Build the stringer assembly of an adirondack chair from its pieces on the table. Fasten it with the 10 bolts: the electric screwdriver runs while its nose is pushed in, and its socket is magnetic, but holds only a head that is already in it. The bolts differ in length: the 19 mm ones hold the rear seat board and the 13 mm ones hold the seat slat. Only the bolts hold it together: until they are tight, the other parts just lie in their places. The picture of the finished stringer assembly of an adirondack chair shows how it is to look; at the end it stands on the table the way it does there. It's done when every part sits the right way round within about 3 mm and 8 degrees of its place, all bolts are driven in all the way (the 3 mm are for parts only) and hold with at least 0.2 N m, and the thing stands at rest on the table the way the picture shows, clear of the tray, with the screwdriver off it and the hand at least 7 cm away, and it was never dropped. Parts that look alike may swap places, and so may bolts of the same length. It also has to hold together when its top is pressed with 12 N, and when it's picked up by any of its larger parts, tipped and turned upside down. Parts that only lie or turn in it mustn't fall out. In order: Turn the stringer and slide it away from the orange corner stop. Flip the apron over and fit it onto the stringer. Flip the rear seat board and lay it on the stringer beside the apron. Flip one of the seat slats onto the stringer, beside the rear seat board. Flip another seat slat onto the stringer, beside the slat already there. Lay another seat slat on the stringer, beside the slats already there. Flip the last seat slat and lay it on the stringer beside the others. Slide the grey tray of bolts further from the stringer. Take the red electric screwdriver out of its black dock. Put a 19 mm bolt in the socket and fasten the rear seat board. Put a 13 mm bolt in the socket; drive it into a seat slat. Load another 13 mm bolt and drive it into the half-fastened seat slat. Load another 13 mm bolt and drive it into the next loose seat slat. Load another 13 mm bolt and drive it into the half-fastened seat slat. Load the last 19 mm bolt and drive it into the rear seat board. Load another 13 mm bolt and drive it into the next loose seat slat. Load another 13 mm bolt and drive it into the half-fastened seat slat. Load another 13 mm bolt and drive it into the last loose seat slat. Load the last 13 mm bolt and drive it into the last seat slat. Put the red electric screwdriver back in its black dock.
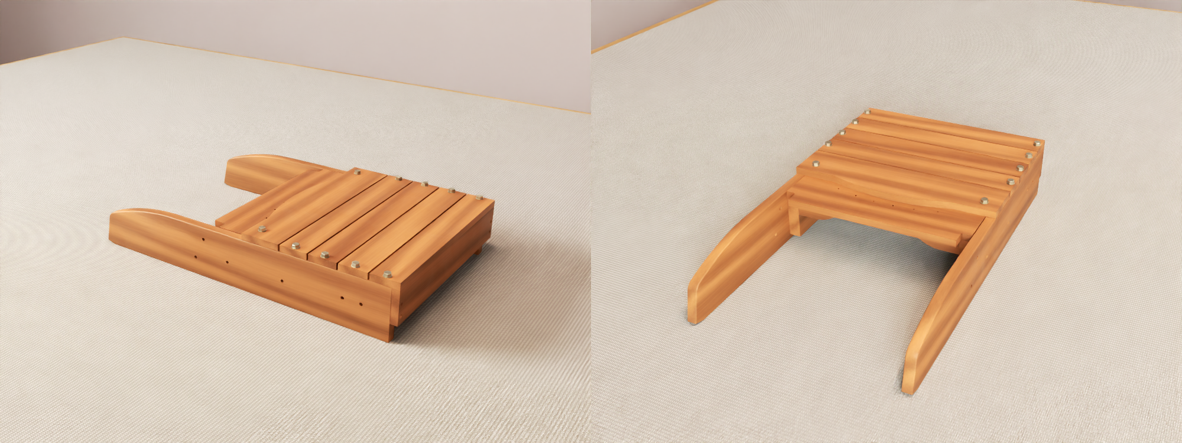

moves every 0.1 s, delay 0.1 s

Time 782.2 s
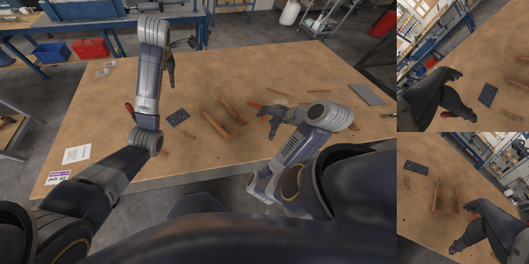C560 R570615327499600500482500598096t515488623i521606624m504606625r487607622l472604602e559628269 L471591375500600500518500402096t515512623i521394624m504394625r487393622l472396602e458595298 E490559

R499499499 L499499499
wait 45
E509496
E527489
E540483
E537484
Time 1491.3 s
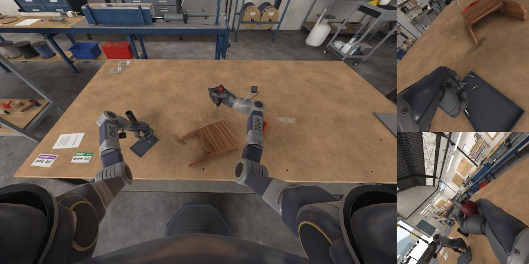C555 R509604373403496476476493597000t535565602i520538568m505537568r491532564l478531561e547619285 L422671355505599490417499445001t518465606i519441608m507457574r490460566l478461559e428619280 E500555

L508508490500508500500
L505508494500505500500
L502507496
Rm501506490 L501505498
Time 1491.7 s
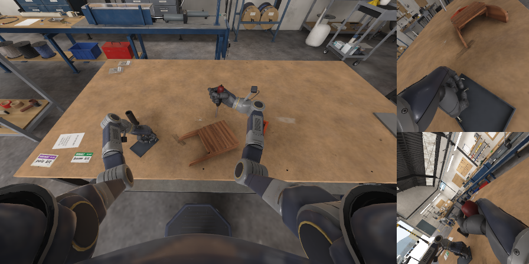C555 R509604373403496476476493597000t535565602i520538568m505537568r491532564l478531561e547619285 L425675351504599490411499455001t518465606i519441608m507457574r490460566l478461559e428620278 E500555

Rr500509491
Rt498504498 L500503499500500500500
Rl499509487
Li499500501
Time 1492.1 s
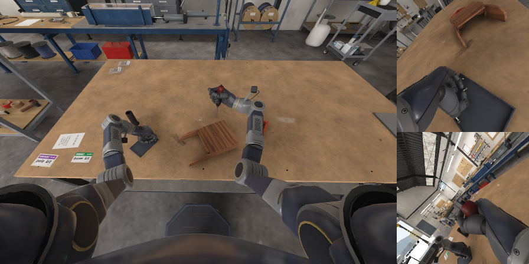C555 R509604373403496476476493597000t534565602i520538568m506537568r491532564l478531561e547619286 L425676352505599490411500455000t518464606i518442607m507457574r490460566l478461559e428620279 E500555

hold
Rm500506490 Lt499501502i499499502
Rr499509491l500509487 Lt500500501i500499501
Rt499504497 Lt500498500i500502500m500500499r500500499
Lt501495498i501504498m500500497r500500497l501500497
L500503498
Rm499506490 Lm500500497r500500497
Lt500498500i500501500m500500497r500500497l501499498
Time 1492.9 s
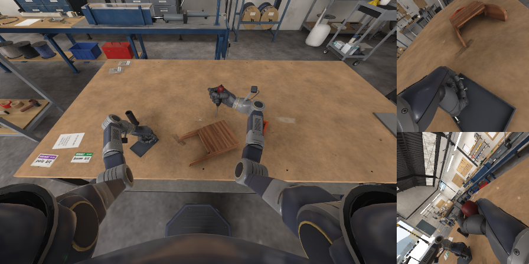C555 R509604373403496476476493597000t535565602i520538568m506537568r491532564l478531561e547619286 L425676351505599490411500455000t518460604i519446605m507457571r490460563l479461557e428620279 E500555

R500499498r498509491 Lm500500497l501499498
Li500502500m500500497r500500497l500499498
Lm500500497r500499497l500500498
Lt500498499m500500497l500500498
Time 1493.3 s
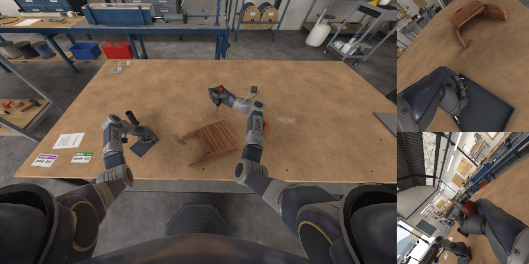C555 R509604373403496476476493597000t535565602i520538568m505537568r490532564l478531561e547619285 L425676351505599490411500455000t518460604i519446605m507457568r490460560l479460554e428620279 E500555

Rm500506490 Li500503500m500500497r500499497l500499498
Rl501509487 Lm500500497l500499498
Lm500499498r500499498
Lt500497499l500499499
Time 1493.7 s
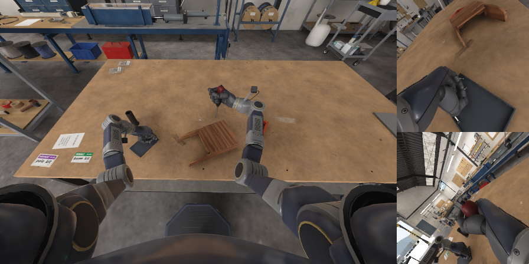C555 R509604373403496476476493597000t535565602i520538568m505537568r490532564l478531561e547619285 L425676351505599490411500455000t518460604i519446606m507456564r490459557l478459552e428620278 E500555

Rt499504498 L500500498m500499499r500499499
Rr499509491l500509487 L500498498r499498499
L500494498
Rm501506490 L500491499t500496499i500503499
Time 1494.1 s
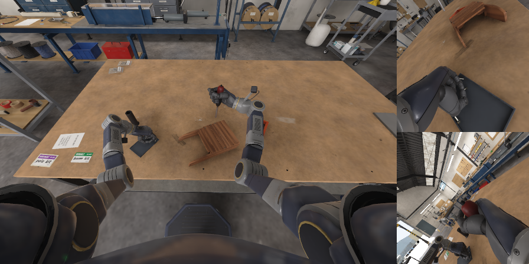C555 R509604373403496476476493597000t535565602i520538568m505537568r491532564l478531561e547619285 L425676351505599489411499455000t518460605i519446607m507455563r490457556l478458551e428620278 E500555

L500491499
Rr500510491 L500494499
L500497499i501504498
hold
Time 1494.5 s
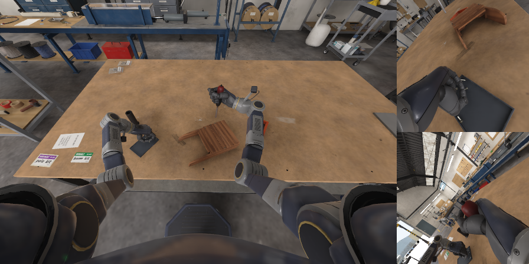C555 R509604373403496476476493597000t535565602i520538568m506537568r491532564l478531561e547619285 L425673351504599490411499455000t518459605i519446607m507455563r489457556l478458551e429620278 E500555

Rm500506490
hold
Lt500496498e504499504
Rr499509491
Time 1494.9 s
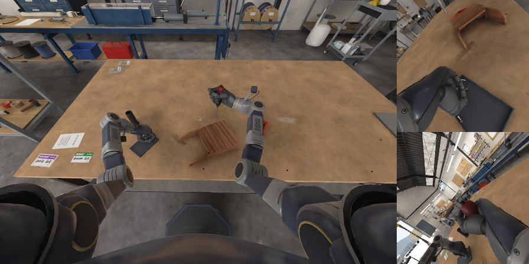C555 R509604373403496476476493597000t535565602i520538568m506537568r491532564l478531561e547619285 L425673351504599490411499455000t518459605i519446607m507455563r489457556l478458551e429620278 E500555

L501498499
L500497499500498500500
Rr498509491 L500495499500496500500
Rt499504497m499506490 L500493499500495500500
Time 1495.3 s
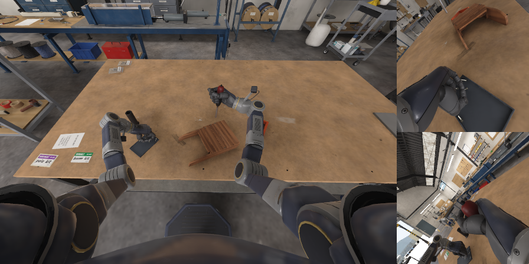C555 R509604373403496476476493597000t535565602i520538568m506537568r491532564l478531561e547619285 L425672351505599490412499453000t518459605i519446607m507455563r489457556l478458551e430620278 E500555

L500490499500493500500
L500487499500490500500
L500485498500487500500
L500482499501485500500
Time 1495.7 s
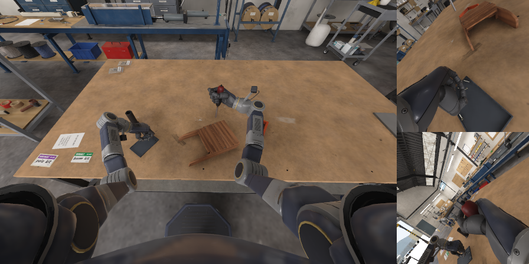C555 R509604373403496476476493597000t535565602i520538568m505537568r490532564l478531561e547619285 L425667351506599490418499442000t518459605i519446607m507455563r489457556l478458551e431622276 E500555

Rm500506490 L500481499500483500500
L501480498500482500500
L502480498500482500500
L503481499500482500500
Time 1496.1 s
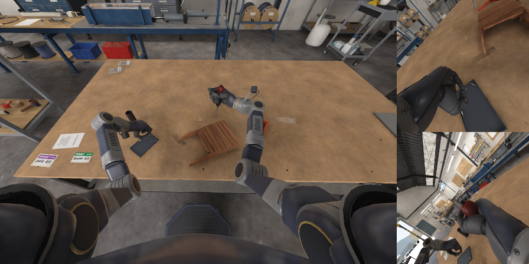C555 R509604373403496476476493597000t535565602i520538568m505537568r490532564l478531561e547619285 L425659351508599493436499423000t518459605i519446607m507455563r489457556l478458551e435626271 E500555

Rr499510492 L504482499500481500500
L505482499500481500500
L506483499500482500500
L507484498500482500500
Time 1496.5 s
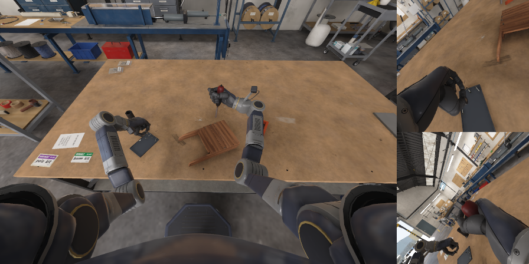C555 R509604373403496476476493597000t535565602i520538568m505537568r491532564l478531561e547619285 L427651351510599495461500408000t518459605i519446607m507455563r489457556l478458551e439628266 E500555

L507485499500482500500
Rm501506490 L507486499499484498500
L508486499499486496500
Rr500509491l499509487 L508488498500488493500
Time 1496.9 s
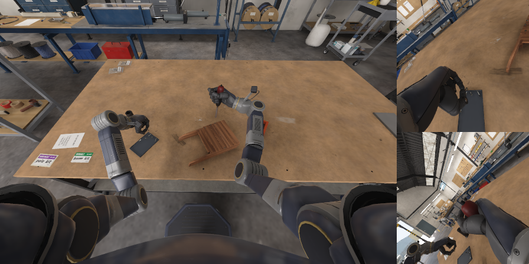C555 R509604373403496476476493597000t535565602i520538568m506537568r491532564l478531561e547619285 L430645351513599498485499401000t518459605i519446607m507455563r489457556l478458551e442630263 E500555

L507490498500490491500
L507491499499493489500
Rm500506490r499509491 L508491499499495487500
R497497498l500509487 L507492499500497484500
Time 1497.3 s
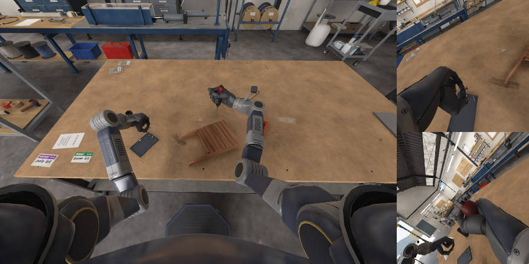C555 R509604373403496476476493597000t535565602i520538568m506537568r491532564l478531561e547619285 L433641351527596500499500400000t518459605i519446607m507455563r489457556l478458551e443630263 E500555

R494496496 L507494499500499482500
R489494493 L507495499500500482500
R484491491 L507495499500500482500
R478488489 L507495499500500481500
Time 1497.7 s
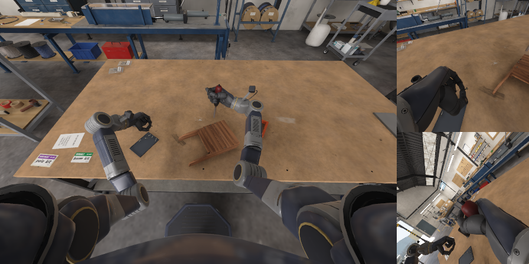C555 R505602371403496476476493597000t535565602i520538568m506537568r491532564l478531561e546620284 L438638351552586500501500400000t518459605i519446607m507455563r489457556l478458551e443629264 E500555

R473486487 L508496499500500481500
R468484485m499506490 L509496499500500481500
R464482483 L509497498500500481500
R461480482r498509491 L510497498500500482500
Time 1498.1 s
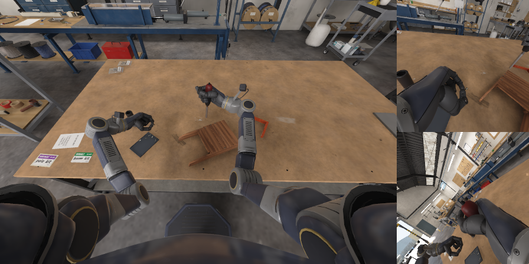C555 R493596366403496476476493597000t535565602i520538568m505537568r491532564l478531561e542623279 L442636352574567500501500400000t518459606i519446607m507455563r489457556l478458551e443629264 E500555

R460479481t500504498 L511498499501500482500
R459479480 L511499499501500481500
R460479481l501509487 L511499499500500481500
R460480482m500506490 L512499499500500482500
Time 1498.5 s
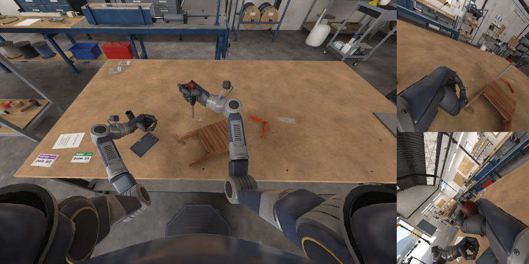C555 R475588358403496476476493597000t535565602i520538568m505537568r490532563l478531561e538624274 L447635352590544501501500400000t518459606i519446607m507455563r489457556l478458551e444630263 E500555

R462481482t499504497 L513499499500500482500t501496498
R465484483r499509491 L513500499500500481500
R469487486l499511486 L514501499500500481500
R473491489 L514501499500500482500
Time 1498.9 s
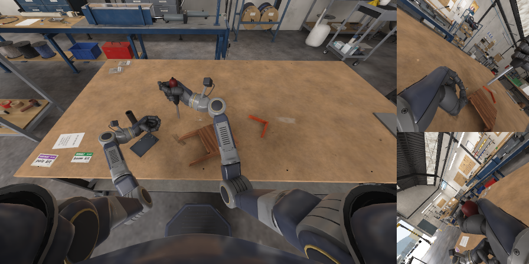C555 R458581351403496476476493597000t535565602i520538568m505537568r491532563l478531561e533624272 L453634352599517500500500400000t518459606i519446607m507455563r489457556l478458551e446630261 E500555

R477495491 L513500499500499483500
R481499493 L512500499500499485500
R485501495 L511501498500500487500
R490502497m501506490 L509501498500500489500
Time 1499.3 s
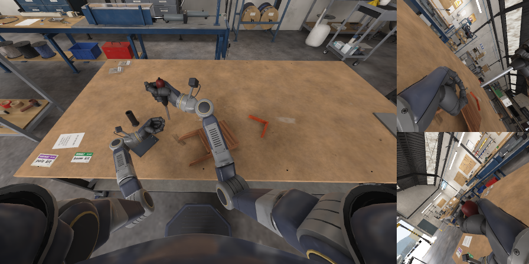C555 R448579347403496476476493597000t535566602i520538568m505537568r491532563l478531561e530623272 L458633352600492501501500400000t518459606i519446607m507455563r489457556l478458551e448631259 E500555

R493504499l499511487 L507500499500500492500
R495504499t498504498 L505499499500500495500
R496502498 L504500499500500496500
R497501498r500510491 L503500499
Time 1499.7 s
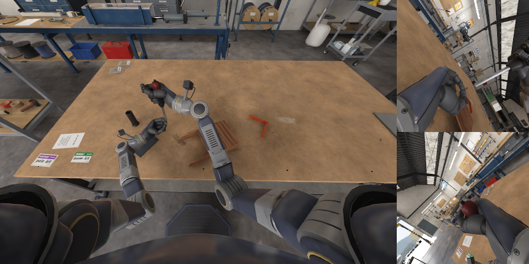C555 R445581347403496476476493597000t535565602i520538568m506537568r491532563l478531561e529623271 L461633352598481501501500400000t518459606i519446607m507455563r489457556l478458551e449631258 E500555

Rm500506490
R500500499
hold
hold
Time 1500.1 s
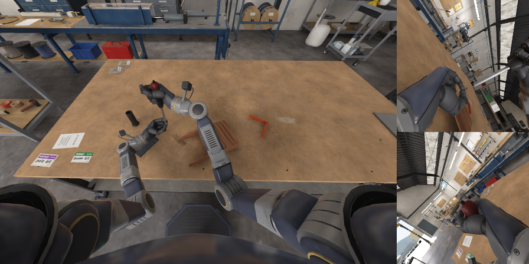C555 R444582347403496476476493597000t535565602i520538568m506537568r491532563l478531561e529623271 L461633352598480501501500400000t518459606i519446607m507455563r489457556l478458551e449631258 E500555

hold
Rr499509492 Lt501495497i501506497
Lt501490494i502510494m500500501r500501501l501501501
Lt502485490i503514490
Rr498509491
Rm499506490 Lt502484490i503515490r500499499l500500499
